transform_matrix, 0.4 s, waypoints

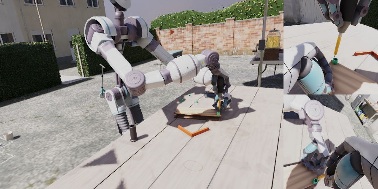R 712 102 955, -4 -8 -100, 49 87 -9, 25, tips 22 36 153, 33 79 153, 8 82 153. L 681 154 804, -32 -56 -77, -87 49 0, 0, tips 24 -50 132, 28 -67 135, 9 -55 81. Base. Camera 1056 -1065 1352, -61 73 -31, 78 61 -11
right matrix: -0.869 0.493 -0.035 0.712 0.494 0.866 -0.080 0.102 -0.009 -0.087 -0.996 0.955; gripper: 0.025; thumb: 0.022 0.036 0.153; index: 0.033 0.079 0.153; middle: 0.008 0.082 0.153
left matrix: -0.378 -0.869 -0.318 0.681 -0.666 0.495 -0.558 0.154 0.642 0.001 -0.766 0.804; gripper: 0.000; thumb: 0.024 -0.050 0.132; index: 0.028 -0.067 0.135; middle: 0.009 -0.055 0.081
base: 0.000 0.000 0.000

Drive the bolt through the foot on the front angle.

right matrix: -0.869 0.493 -0.035 0.709 0.494 0.866 -0.080 0.099 -0.010 -0.087 -0.996 0.952; gripper: 0.010; thumb: 0.023 0.062 0.144; index: 0.031 0.069 0.150; middle: 0.008 0.067 0.146
left matrix: -0.379 -0.869 -0.318 0.681 -0.666 0.494 -0.558 0.154 0.642 0.001 -0.767 0.804; thumb: 0.024 -0.051 0.132; index: 0.028 -0.065 0.134
